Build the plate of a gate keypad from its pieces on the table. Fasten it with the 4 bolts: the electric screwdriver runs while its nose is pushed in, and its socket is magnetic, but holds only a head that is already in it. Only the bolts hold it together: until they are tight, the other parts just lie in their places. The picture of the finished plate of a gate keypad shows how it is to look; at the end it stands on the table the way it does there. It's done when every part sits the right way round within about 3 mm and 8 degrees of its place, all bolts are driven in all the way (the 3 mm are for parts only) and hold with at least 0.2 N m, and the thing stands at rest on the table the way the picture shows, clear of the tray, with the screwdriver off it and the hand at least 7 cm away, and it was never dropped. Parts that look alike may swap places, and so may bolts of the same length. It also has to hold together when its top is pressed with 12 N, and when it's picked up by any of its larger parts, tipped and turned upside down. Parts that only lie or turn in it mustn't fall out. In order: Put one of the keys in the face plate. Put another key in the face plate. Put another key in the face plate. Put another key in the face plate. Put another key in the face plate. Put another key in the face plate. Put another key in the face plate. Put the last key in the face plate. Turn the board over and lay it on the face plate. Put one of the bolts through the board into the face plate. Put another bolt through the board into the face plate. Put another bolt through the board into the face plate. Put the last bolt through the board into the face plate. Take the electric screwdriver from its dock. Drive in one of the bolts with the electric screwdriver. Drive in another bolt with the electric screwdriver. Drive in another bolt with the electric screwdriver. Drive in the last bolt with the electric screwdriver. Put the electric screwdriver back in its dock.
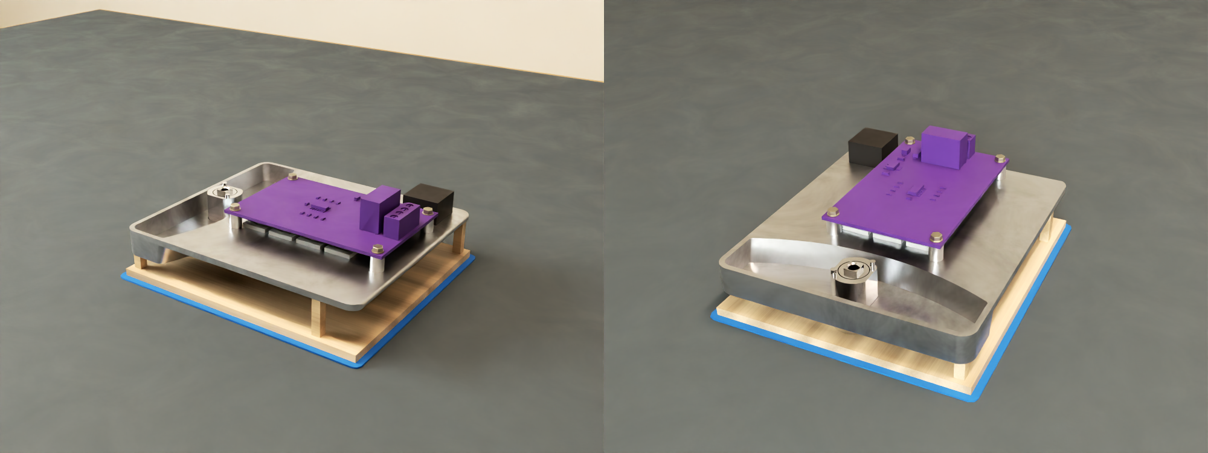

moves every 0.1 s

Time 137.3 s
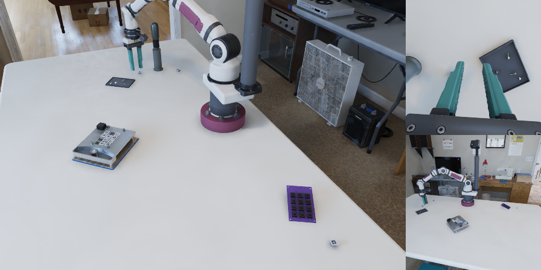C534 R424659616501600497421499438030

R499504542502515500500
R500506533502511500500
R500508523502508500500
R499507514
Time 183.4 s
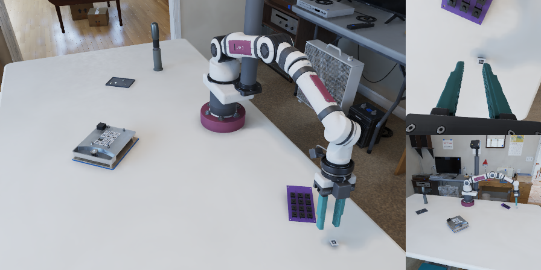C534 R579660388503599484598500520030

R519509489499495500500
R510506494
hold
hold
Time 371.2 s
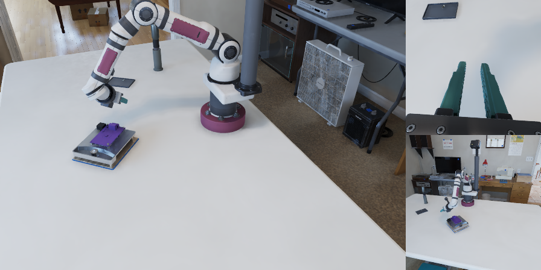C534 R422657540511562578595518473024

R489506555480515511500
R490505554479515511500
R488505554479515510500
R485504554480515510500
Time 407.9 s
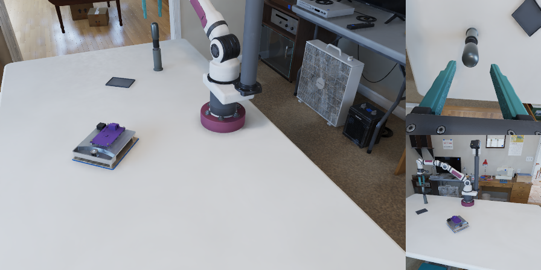C534 R444609642497600508407500463056

R502504514503500501500
hold
R500500502
hold
hold
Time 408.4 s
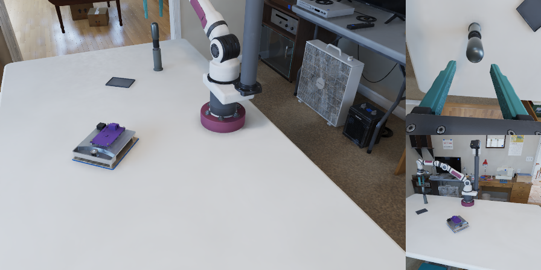C534 R445610644496599509407500463056

hold
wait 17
R500505500
R500512499
R500521498
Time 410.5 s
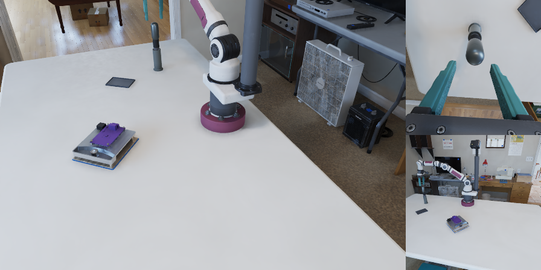C534 R445613644496599509407500463056

R499529498
R500535498
R500538499
R501536499
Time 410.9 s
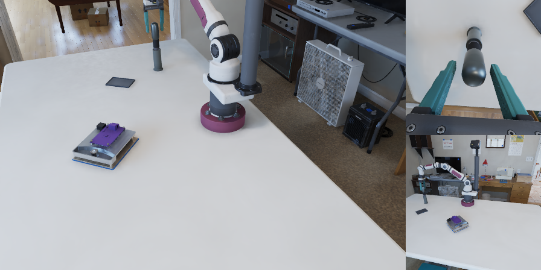C534 R444628644496600509407500463056

R500532500
R500525500
R499519501
R500511501
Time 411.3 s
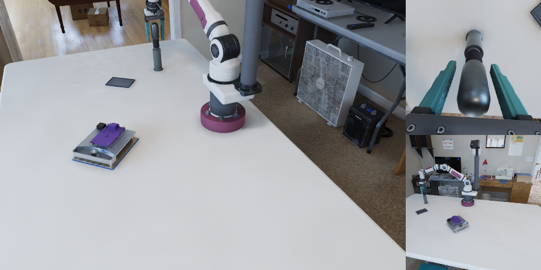C534 R444638644496599509407500463056

hold
R500500500
R500500500500500500464
R500500500
hold
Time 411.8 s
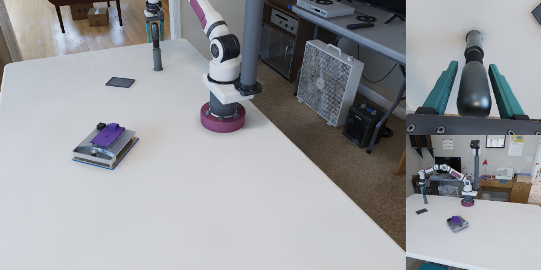C534 R444638644496599509407500463043

hold
hold
hold
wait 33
R501497500
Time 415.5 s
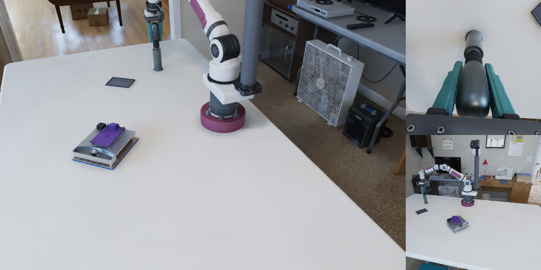C534 R444638644496599509407499463036

R501491500
R501482500
R499472499
R499464499
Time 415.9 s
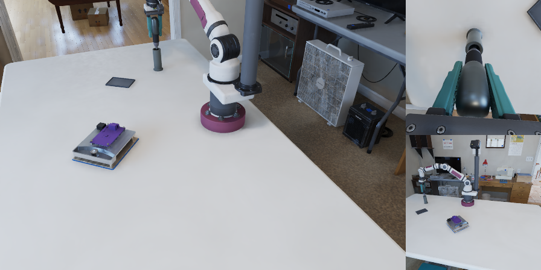C534 R444630643496599509407500463036

R499458500
R500456500
R500456499
R498462493
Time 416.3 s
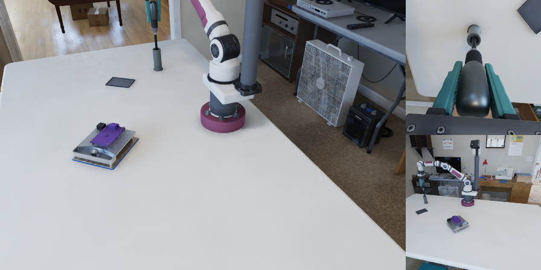C534 R444612643496599509407500463036

R495475479500498500500
R492488464500497500500
R490497452500495500500
R489500446499494500500
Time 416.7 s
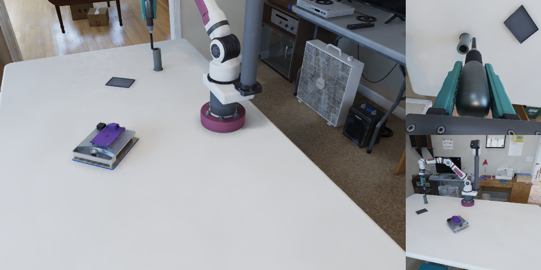C534 R441608628495599510409500458036

R488500444499493500500
R488500444499493499500
R488500443499492499500
R488501444498492500500
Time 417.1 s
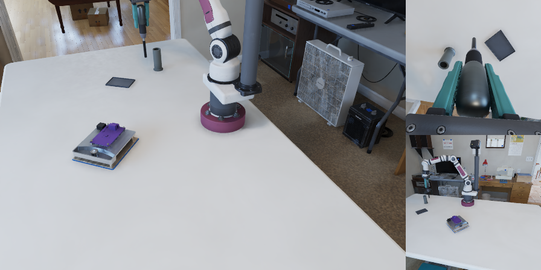C534 R436609605495599510414501449036

R488502445498492500500
R489502445499491500500
R490501445499491500500
R490500445499491500500
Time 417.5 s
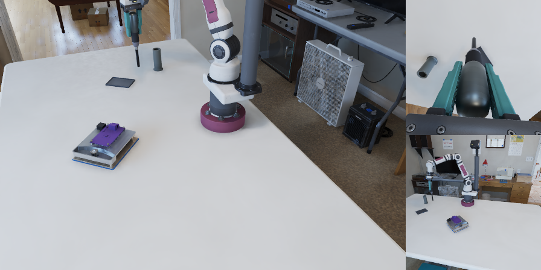C534 R432610583494599509421501439036

R489502444499491500500
R488503444499490500500
R487503444498490500500
R487501444498490500500
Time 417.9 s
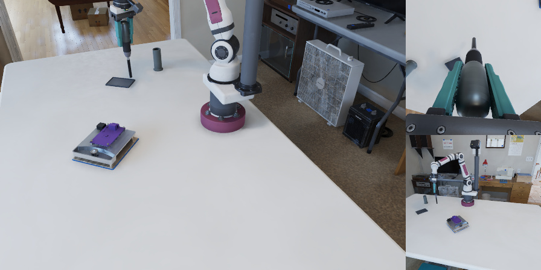C534 R427611560493599508430501429036

R487500444499491500500
R487499444499491500500
R487500445499491500500
R487501445498491500500
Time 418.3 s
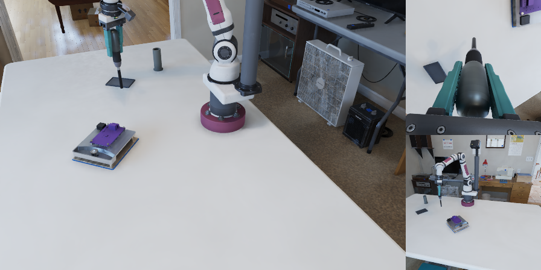C534 R422611538492599508439501421036

R490502444498491500500
R491502444499492500500
R489503444499493500500
R488506449499494500500
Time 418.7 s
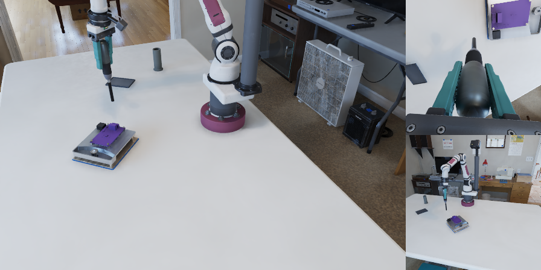C534 R418613515492599506448501415036

R489510457498495500500
R491513468499496501500
R494515480499497501500
R497514489499498500500
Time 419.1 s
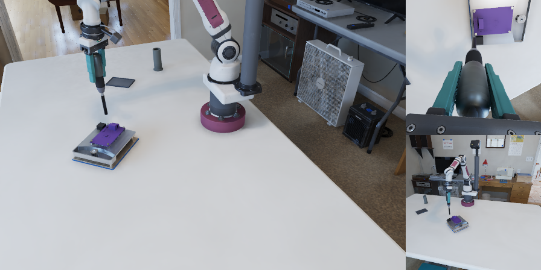C534 R415618504491599505452500412036

R499508496499499500500
hold
hold
R500499500
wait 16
R500500500
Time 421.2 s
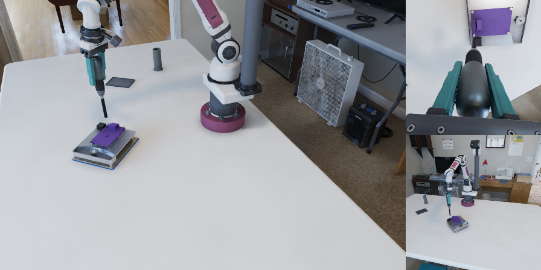C534 R415620503491599505453500412036

R501506500
R503513500
R502514500
R501510499
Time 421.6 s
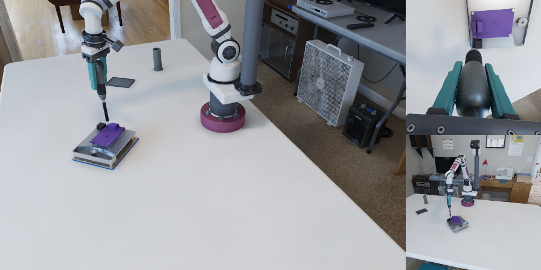C534 R416624503491599505453500412036

R501506499
R501504499
R500503500
R499503501
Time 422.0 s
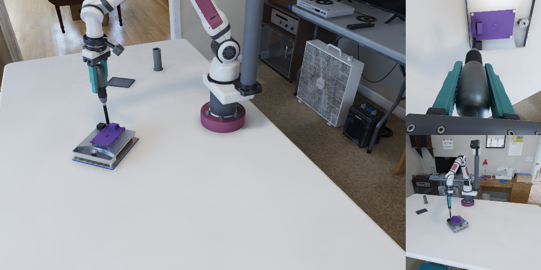C534 R416626503491599505453500412036

R500503501
R500504500
R500505500
R499506501
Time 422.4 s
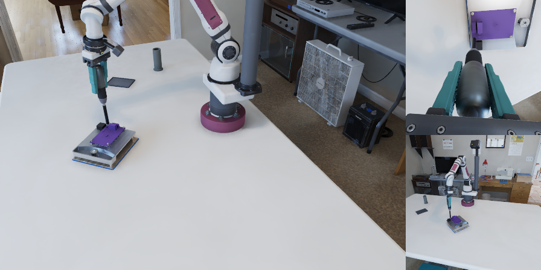C534 R416627503491599505453500412036

R499505501
R499504501
hold
hold
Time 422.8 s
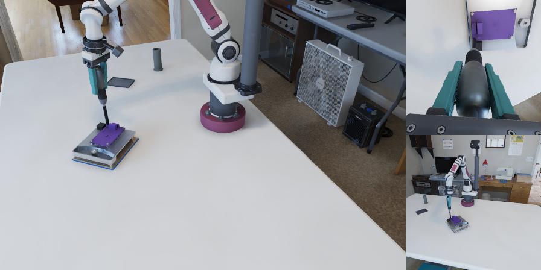C534 R416628503491600504453500412036

hold
R500504500
hold
hold
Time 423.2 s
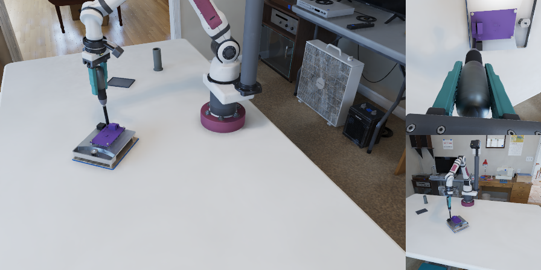C534 R416628503491600505453500412036

hold
R500504500
hold
hold
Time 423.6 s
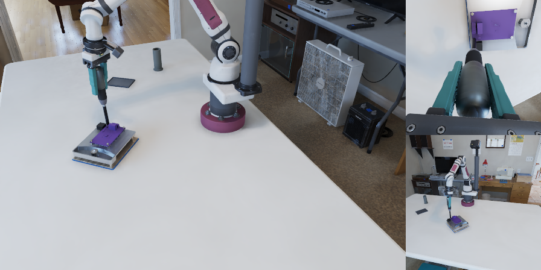C534 R416628503491600505453500412036

hold
hold
hold
hold
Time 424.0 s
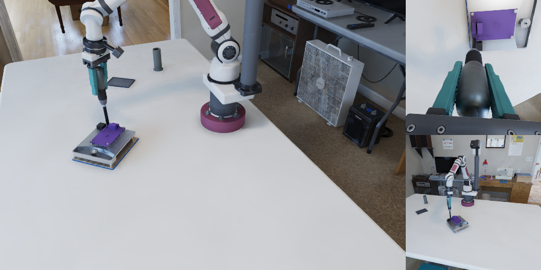C534 R416628503491600505453500412036

R501504500
hold
hold
R500504501
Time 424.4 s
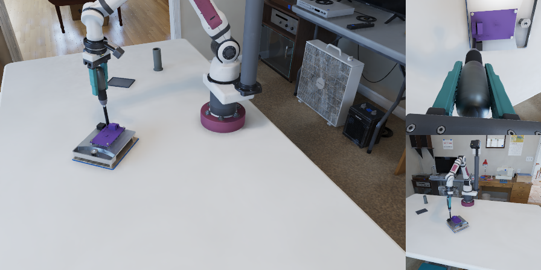C534 R416629503491599505453500412036

hold
hold
hold
hold
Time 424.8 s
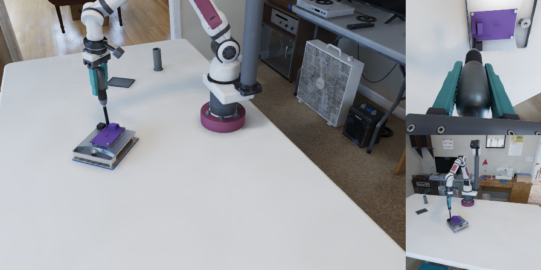C534 R416629503491599504453500412036

R501504501
hold
hold
hold
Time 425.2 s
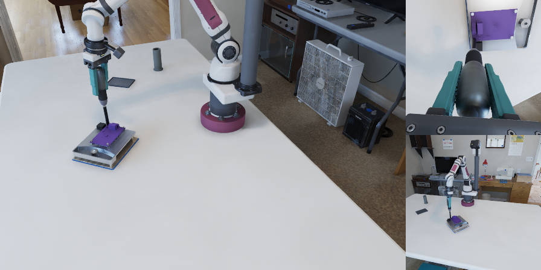C534 R416629503491599504453499412036

hold
hold
hold
hold
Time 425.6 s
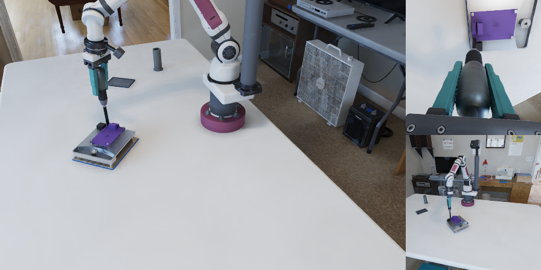C534 R416629503490599504454499411036

hold
hold
hold
hold
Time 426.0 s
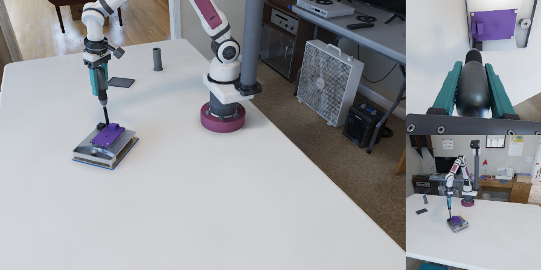C534 R416629503491599504453499412036

hold
hold
hold
hold
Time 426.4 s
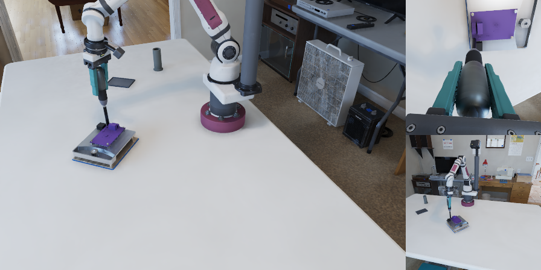C534 R416629503491599504453499412036

hold
hold
hold
hold
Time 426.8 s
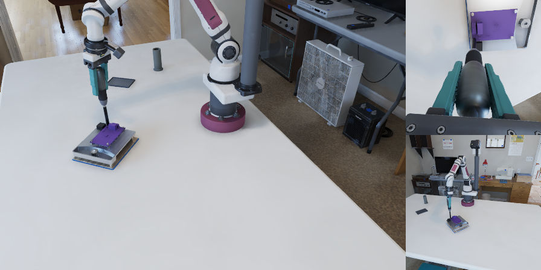C534 R416629503491599504453499412036

hold
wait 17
R500501501
R500498501
R500494501
